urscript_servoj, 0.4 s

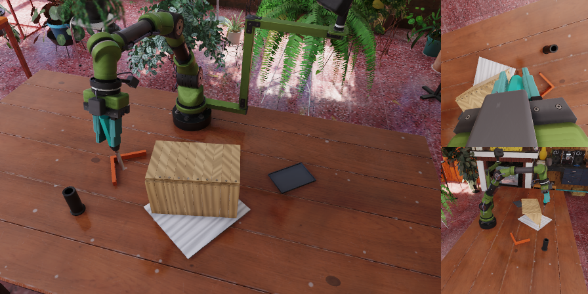R joints -1 25 -7 58 -24 93 -28, 530 -32 342, 32 -1 -95, -8 -100 -1, 32. Camera 1028 377 887, -70 -17 -70, -25 97 2
servoj([-0.0151, 0.4388, -0.1251, 1.0195, -0.4256, 1.6269, -0.4968])
rq_move(168)

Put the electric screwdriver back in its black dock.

servoj([0.1083, 0.5565, -0.1886, 0.9487, -0.3838, 1.5640, -0.4197])
rq_move(255)
